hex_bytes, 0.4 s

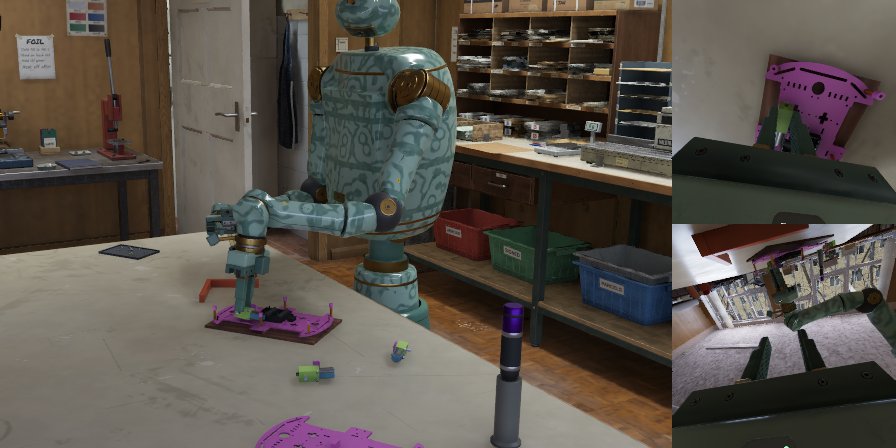R -266 493 2042, 22 -6 -97, 97 -2 22, 38. L -199 578 1700, -13 99 -11, 38 15 91, 18. Base. Camera 626, 0 23 97, 100 -1 0

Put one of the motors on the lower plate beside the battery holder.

800800800800800800A797F07D78226F5779807FFF800800800
